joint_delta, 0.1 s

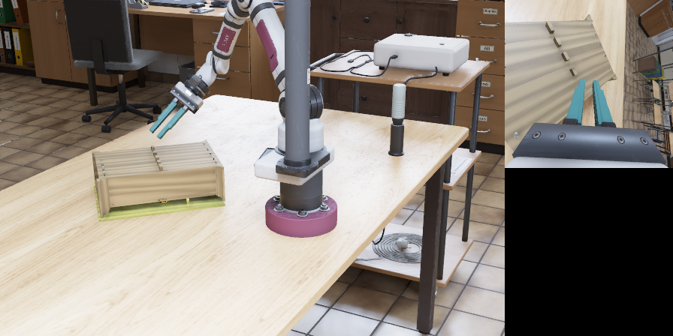R joints 30 35 107 44 69 -21, 435 -36 916, 38 66 -65, 83 7 56, 14. Camera -715 1460 1517, 47 -81 -35, -87 -49 -2

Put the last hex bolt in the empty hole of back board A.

R520492485430507449504
